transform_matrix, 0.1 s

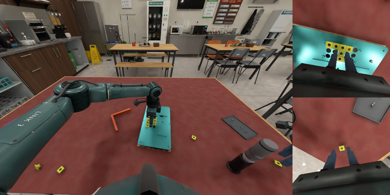R 289 -560 53, 0 -1 -100, 78 -63 0, 33. L 494 -22 37, 0 1 -100, 99 -15 -1, 23. Base. Camera 116 2 494, 79 2 -61, 2 -100 0
right matrix: 0.627 0.779 -0.001 0.289 0.779 -0.627 -0.007 -0.560 -0.006 0.003 -1.000 0.053; gripper: 0.033
left matrix: 0.148 0.989 -0.005 0.494 0.989 -0.148 0.010 -0.022 0.009 -0.006 -1.000 0.037; gripper: 0.023
base: 0.000 0.000 0.000

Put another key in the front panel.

right matrix: 0.634 0.773 0.000 0.288 0.773 -0.634 -0.006 -0.562 -0.005 0.004 -1.000 0.042; gripper: 0.030
